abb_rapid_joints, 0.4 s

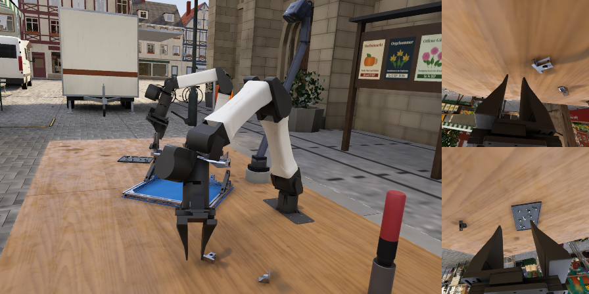R joints -23 -10 115 56 89 -3, 306 -403 116, 32 -11 -94, 33 94 0, 56. L joints -24 26 94 39 112 46, 443 511 31, 14 48 -87, -96 27 0, 28. Camera 655 1112 408, -39 -90 -21, -92 39 5
T_ROB_R: MoveAbsJ [-23.0,-10.2,114.9,55.5,88.5,-3.5], vmax, fine, tool0;
T_ROB_R: g_MoveTo 56.2;
T_ROB_L: MoveAbsJ [-24.2,26.4,93.9,39.2,112.4,46.0], vmax, fine, tool0;
T_ROB_L: g_MoveTo 28.2;

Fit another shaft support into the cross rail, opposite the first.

T_ROB_L: MoveAbsJ [-25.0,20.5,102.3,29.9,108.9,36.8], vmax, fine, tool0;
T_ROB_L: g_MoveTo 28.0;
